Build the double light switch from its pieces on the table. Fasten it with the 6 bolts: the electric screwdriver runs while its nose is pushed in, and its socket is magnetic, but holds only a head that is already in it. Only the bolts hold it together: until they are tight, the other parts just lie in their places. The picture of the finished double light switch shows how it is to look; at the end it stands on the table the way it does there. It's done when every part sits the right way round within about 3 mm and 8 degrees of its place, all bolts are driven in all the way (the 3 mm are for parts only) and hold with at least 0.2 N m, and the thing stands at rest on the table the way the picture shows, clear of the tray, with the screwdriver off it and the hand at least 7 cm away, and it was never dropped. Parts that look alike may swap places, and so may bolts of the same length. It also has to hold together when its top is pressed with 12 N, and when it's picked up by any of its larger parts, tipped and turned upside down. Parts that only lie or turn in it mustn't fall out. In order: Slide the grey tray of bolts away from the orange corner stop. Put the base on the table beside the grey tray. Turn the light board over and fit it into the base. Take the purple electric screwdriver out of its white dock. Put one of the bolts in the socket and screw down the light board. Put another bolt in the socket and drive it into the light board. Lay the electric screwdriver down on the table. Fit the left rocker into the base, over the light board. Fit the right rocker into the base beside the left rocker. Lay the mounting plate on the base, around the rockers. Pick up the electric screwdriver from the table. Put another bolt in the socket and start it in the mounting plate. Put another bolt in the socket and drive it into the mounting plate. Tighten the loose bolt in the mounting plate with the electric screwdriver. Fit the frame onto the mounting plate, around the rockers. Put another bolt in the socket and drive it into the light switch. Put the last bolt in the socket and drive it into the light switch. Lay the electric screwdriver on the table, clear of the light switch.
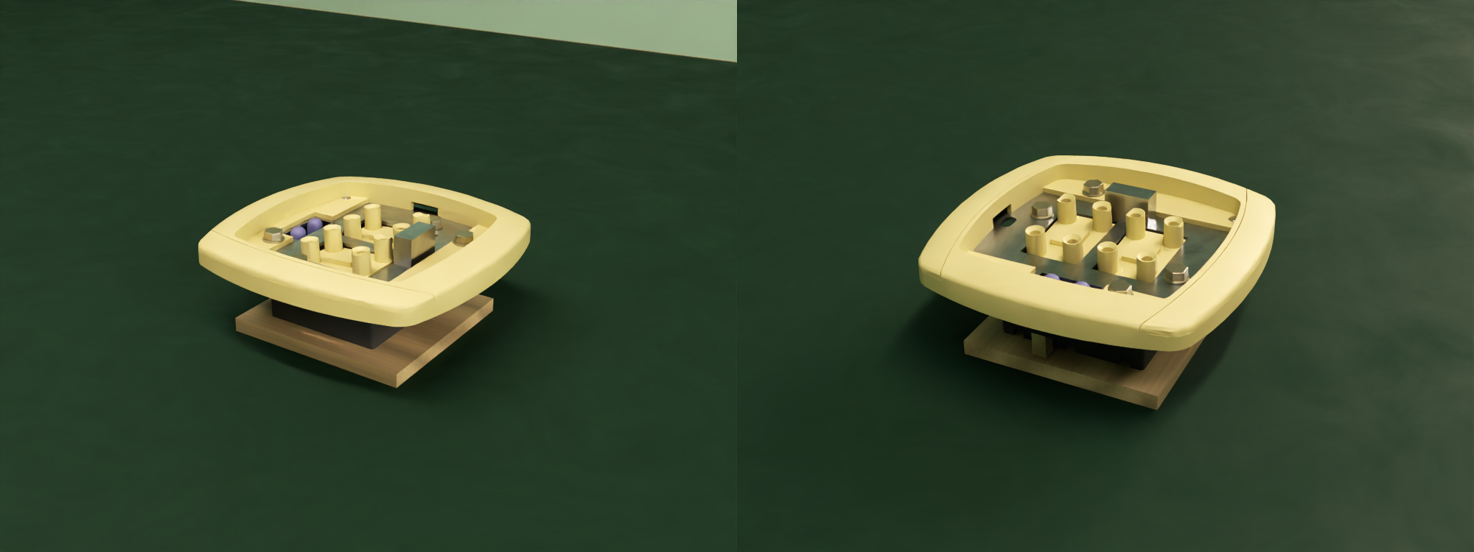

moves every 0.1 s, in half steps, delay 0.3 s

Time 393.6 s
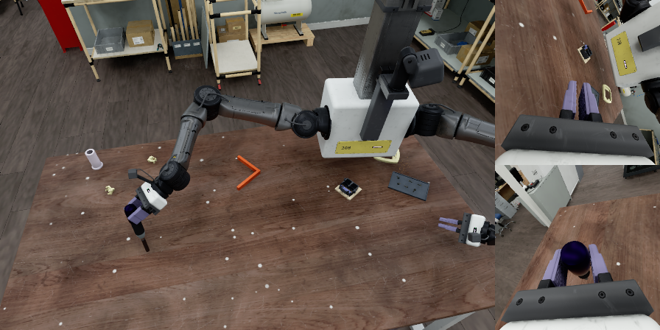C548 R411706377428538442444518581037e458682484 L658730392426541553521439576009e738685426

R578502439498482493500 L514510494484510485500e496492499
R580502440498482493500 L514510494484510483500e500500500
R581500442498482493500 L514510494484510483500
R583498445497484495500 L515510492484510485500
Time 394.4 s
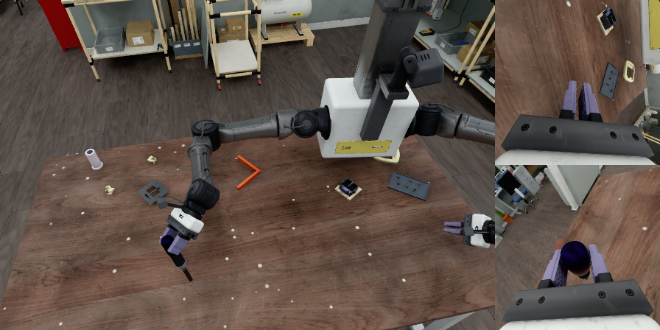C548 R446707351449544426428525564037e458709464 L664735389447569549520454587009e737680426

R590500455499482496500 L514508494484510485500
R589502459499482498500 L515510492484510485500
R592498462497480497500 L515510490484510485500e499498502
R593500467497480497500 L515510492484510485500e501506502
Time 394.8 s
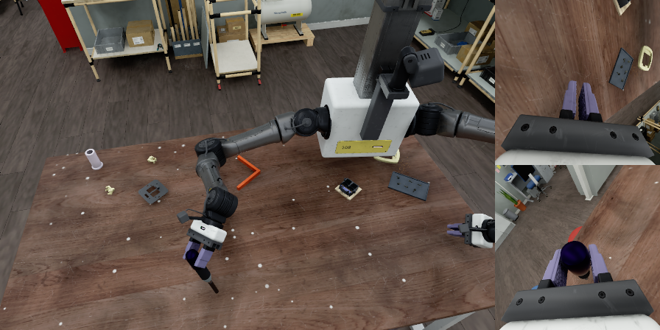C548 R466707341462545419420528553037e462718451 L668737387459580543523463590009e736677426

R594500471499480498500e526520453 L517508492484510485500
R595498474499480498500 L515506492484510485500
R597498476499480498500 L515508490484510483500
R597500481498480499500 L515508490484510483500
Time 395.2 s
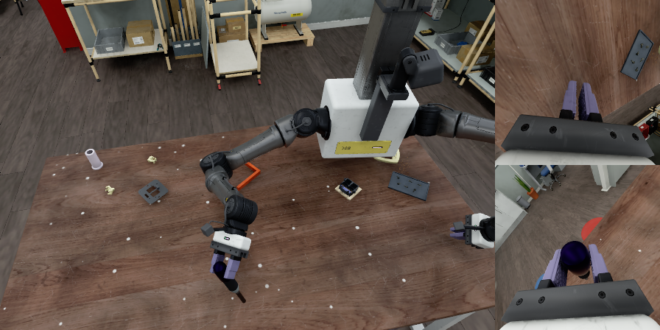C548 R486707334475544414414530540037e468724441 L671739385472589535526471592009e736677426

R599498483498478499500 L515508492484508485500
R600498487498478499500 L515508492484508485500
R598498493498478501500 L515506492484510485500
R597498497498478501500 L515506490484510485500e504504501
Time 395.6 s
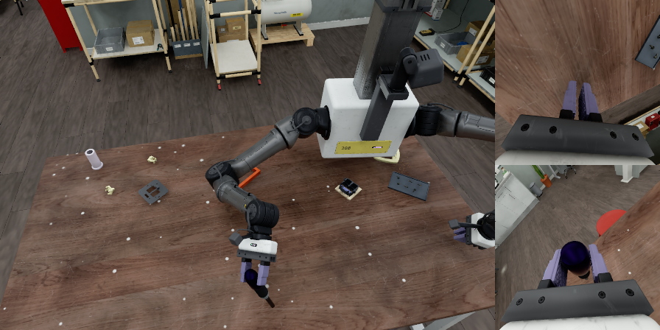C548 R508707330489543411409531526037e474727432 L675741383486596526529479593009e735674426

R596496499498478501500 L515508490484510485500e508516502
R599498502498478501500 L515508490484510485500
R600498506497478503500 L517506492484510485500
R601496511497478503500 L515504492484510485500
